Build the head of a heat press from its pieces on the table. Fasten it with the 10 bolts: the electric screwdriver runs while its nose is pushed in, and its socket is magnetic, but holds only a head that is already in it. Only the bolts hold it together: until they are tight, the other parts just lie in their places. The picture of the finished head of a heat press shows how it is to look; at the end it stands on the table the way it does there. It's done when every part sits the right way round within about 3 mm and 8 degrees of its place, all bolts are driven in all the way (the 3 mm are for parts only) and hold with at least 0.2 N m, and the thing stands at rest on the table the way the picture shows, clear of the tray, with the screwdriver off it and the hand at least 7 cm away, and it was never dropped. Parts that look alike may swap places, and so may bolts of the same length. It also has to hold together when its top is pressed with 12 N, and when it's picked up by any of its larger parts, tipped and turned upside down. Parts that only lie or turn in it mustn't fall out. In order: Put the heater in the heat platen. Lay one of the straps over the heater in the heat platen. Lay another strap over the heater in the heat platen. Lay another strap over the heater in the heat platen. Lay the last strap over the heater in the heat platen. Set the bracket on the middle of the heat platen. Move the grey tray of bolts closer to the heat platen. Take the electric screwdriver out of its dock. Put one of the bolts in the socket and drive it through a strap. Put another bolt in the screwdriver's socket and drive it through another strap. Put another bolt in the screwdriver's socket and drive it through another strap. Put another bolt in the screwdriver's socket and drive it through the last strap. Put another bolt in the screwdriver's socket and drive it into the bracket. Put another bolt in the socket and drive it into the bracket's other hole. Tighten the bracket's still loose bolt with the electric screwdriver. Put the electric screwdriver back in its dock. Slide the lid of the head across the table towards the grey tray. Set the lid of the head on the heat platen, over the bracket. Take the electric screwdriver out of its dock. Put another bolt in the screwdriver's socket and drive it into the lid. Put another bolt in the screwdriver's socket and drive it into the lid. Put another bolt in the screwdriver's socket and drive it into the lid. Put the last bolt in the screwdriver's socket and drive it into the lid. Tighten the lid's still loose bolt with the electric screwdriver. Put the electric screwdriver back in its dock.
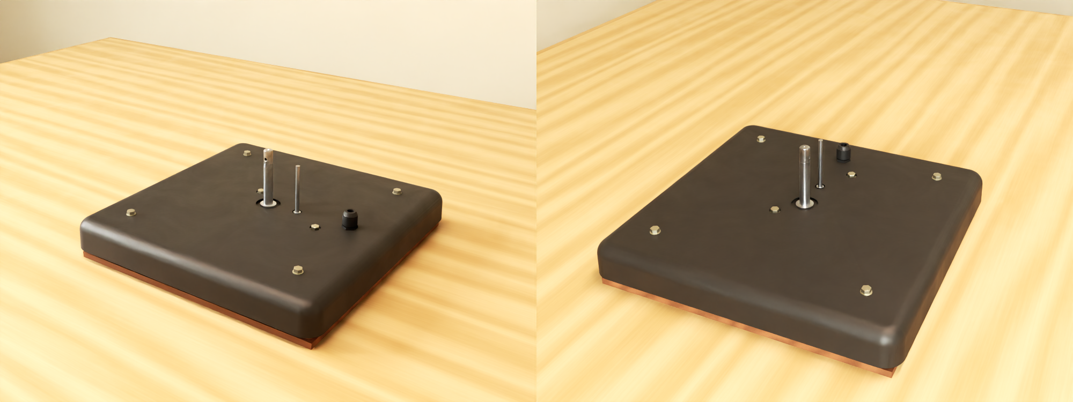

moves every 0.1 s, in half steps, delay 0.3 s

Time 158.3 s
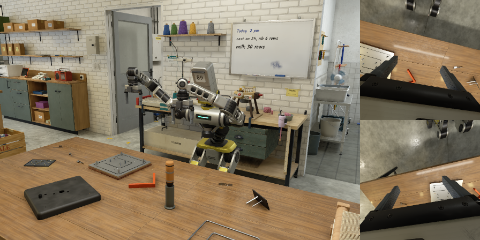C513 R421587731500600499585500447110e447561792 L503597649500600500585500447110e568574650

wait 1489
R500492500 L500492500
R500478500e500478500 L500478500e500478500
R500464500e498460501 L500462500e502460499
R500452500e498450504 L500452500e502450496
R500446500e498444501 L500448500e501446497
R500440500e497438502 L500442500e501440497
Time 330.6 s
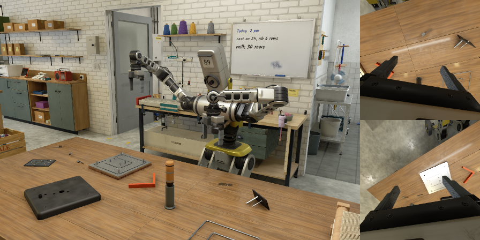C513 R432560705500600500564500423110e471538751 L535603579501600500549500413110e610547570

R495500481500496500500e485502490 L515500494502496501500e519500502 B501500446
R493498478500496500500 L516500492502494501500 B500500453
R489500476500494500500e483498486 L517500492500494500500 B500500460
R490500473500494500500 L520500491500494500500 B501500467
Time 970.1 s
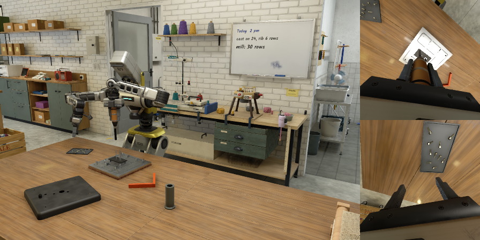C513 R321638720478598500520504402078e296585783 L401598664500600500598500479036e470562658

R499510487502466495491 L424472512
R500510489505466496500 L440478509
R501508487505466496491 L459482505
R502508486503466497500 L477488502
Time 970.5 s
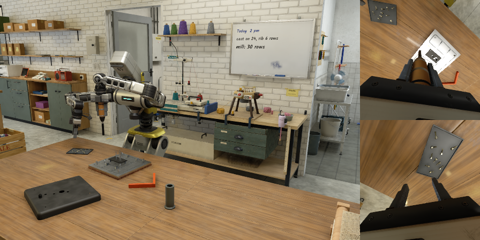C513 R321640718480598497542506410060e296585782 L384592666501600500598499479036e452554661

R501508487503466497491
R501508487505466496500
R501508487505466496492e501496493
R500510489503466497500
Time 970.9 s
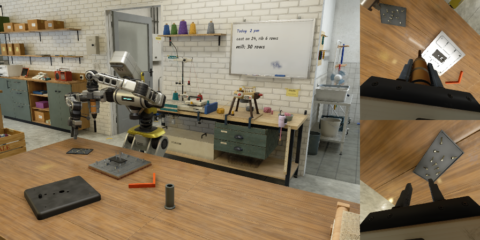C513 R321642714485599495567507426042e297586782 L372587668500600500598500479036e441552664

R500510489503466497491
R501510488503466497500
R501508487503466497500
R500508489505466496500
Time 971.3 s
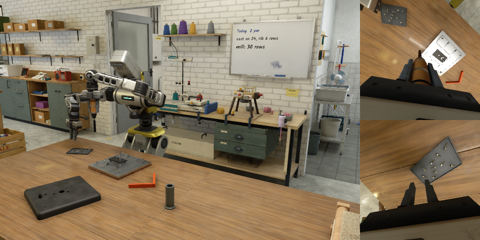C513 R321644712489599495585507447025e297586780 L372587668500600500598500479036e442551664

R500508489505466496500
R499510487503466497500
R499510487503466497503
R500508489505466496500
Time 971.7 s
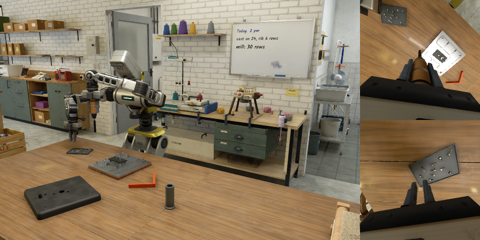C513 R321646709493600496596505471016e297587778 L372588668500600500598500479036e442551664

R500508489505466496495
R500514489503468497500
R500524489503472497500
R499532494501480497500
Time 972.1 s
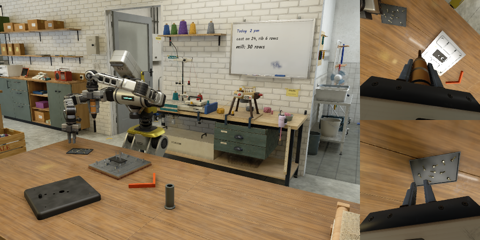C513 R320648706497600498600503498019e298588775 L372587668500600500598500479036e442551664

R499536498e500508496
R500528500
R500510500
R500500500500500500500
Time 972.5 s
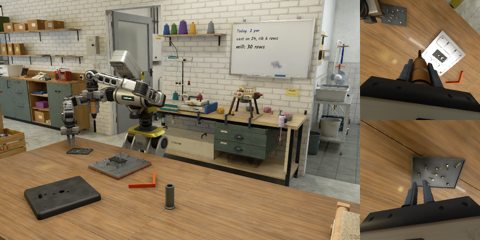C513 R320653704500600500598500519014e299590773 L372588668500600500598500479036e442551664

hold
hold
hold
hold
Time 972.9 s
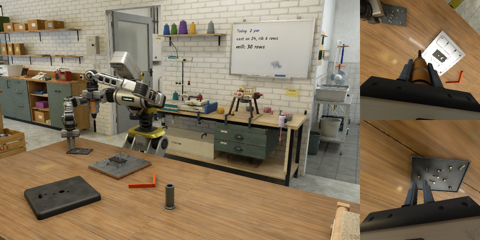C513 R320657704500600499598500520014e299591773 L372587668500600500598500479036e441552664

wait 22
R501500502500500500495
R501510502500502500500
R501524502500504500500
R500526500500504500500
R500522500
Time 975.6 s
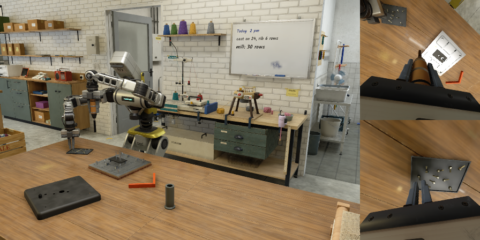C513 R320657704500600499598500519009e299591773 L372587668500600500598500479036e441552664

R500514500
hold
hold
R500500500500500500491
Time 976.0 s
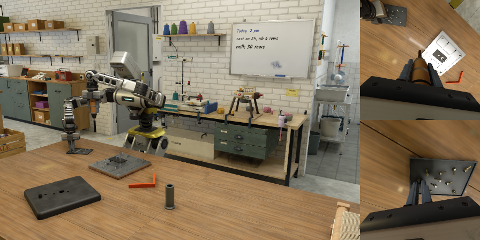C513 R320662704500600500599500517009e299593772 L372587668500600500598500479036e441552664

hold
hold
hold
hold
hold
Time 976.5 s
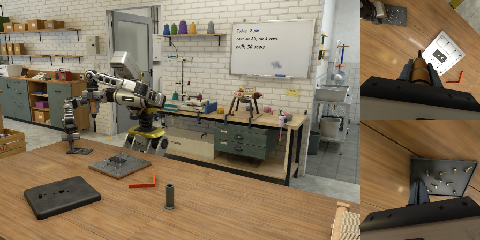C513 R320663704500600500599500517003e299593772 L372587668500600500598500479036e441552664

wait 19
R500494500
R501478502
R503460501500502500500
R507450497505508496500
R514452492509514490500
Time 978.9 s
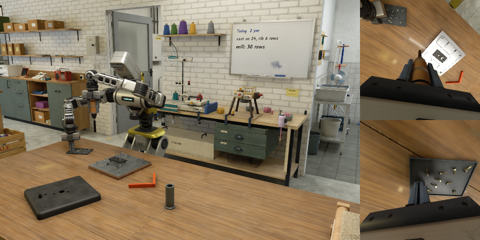C513 R320662704500600500599500517003e299593772 L372588668500600500598500479036e441552664

R521470488511520484500
R527488486513524479500
R528496485514526478500
R528496485513526479500
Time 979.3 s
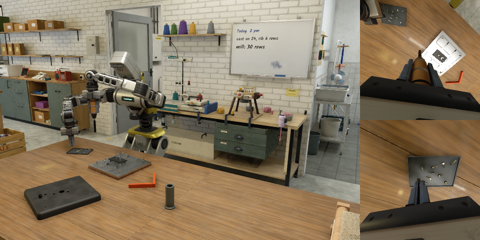C513 R323652703506600503599494509003e299590771 L372587668500600500598500479036e441552664

R528496485513526479500
R528496485513526479500e510504478
R528496485513526479500
R528496485513526481500
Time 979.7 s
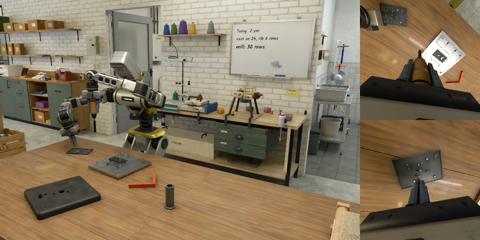C513 R329650700523597511597478488003e301591765 L372587668500600500598500479036e441552664

R528496483513526481500
R528494483513526479500
R528494483513526479500
R528496483513526479500
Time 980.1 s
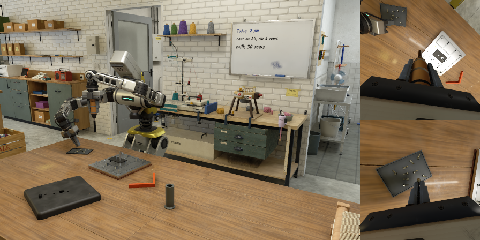C513 R335649697541590514588466466003e303593761 L372588668500600500598500479036e441551664

R529496483513526479500
R529494481513526479500
R529492481513526479500
R529492481513526479500
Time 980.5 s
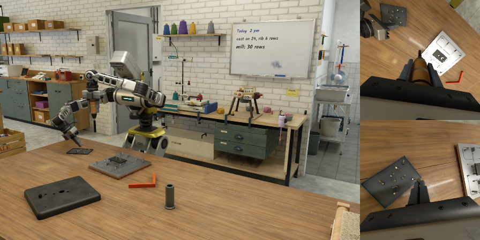C513 R341648693558581513572457446003e305596758 L372588668500600500598500479036e441552664

R527492482513526479500
R525492482513526479500
R527492482514526478500
R528492479513526479500e504512500
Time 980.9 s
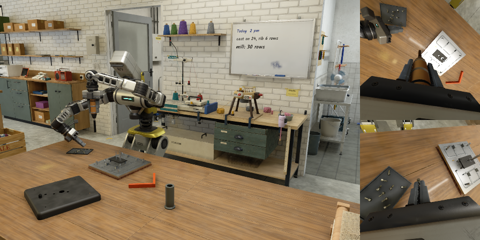C513 R348647688572569507552453429003e307600756 L372587668500600500598500479036e441552664

R526494480513526479500
R524494481513526479500
R525492478513526479500
R525490478513526479500
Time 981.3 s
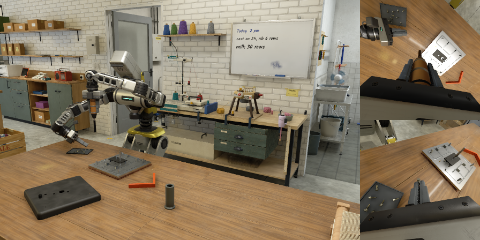C513 R354645684583556498529455416003e309604756 L372587668500600500598500479036e441551664

R524492481513526479500
R522494481513526479500
R523494479514526478500
R523492479514526478500
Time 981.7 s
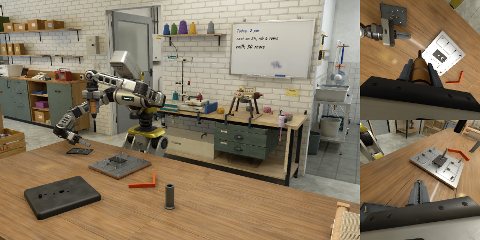C513 R359643679589543486504461408003e310608758 L372588668500600500598500479036e442551664

R523492479513526481500
R522492480513526481500e498512514
R522492480513526479500
R519494478513526479500e509526516 L500502500
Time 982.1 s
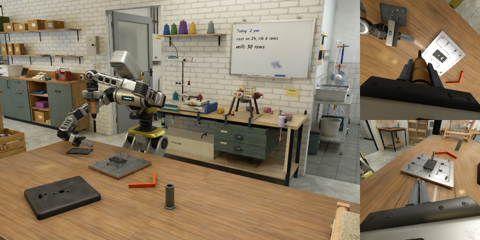C513 R364642675591530472480473406003e311613761 L372588668500600500598500479036e442551664

R521494478513526479500 L498512501
R522494480511524480500 L500524500
R517496484511520484500 L500534500
R510498489508514488500 L500536500
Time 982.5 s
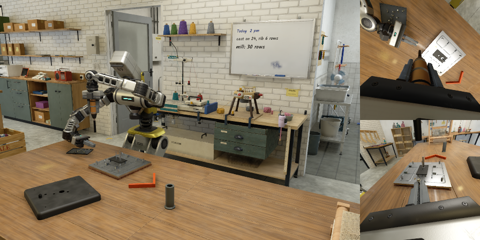C513 R368640670588521458461486409003e311617764 L372588668500600500598500479036e441552664

R504500494504508494500 L500532500
L500524500e504506498
L499512503
hold
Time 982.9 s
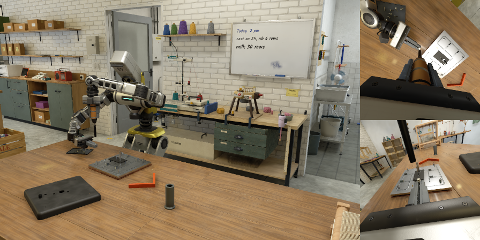C513 R372640667583514447446498416003e313620766 L372595668500600500598500479036e442555663

hold
hold
hold
hold
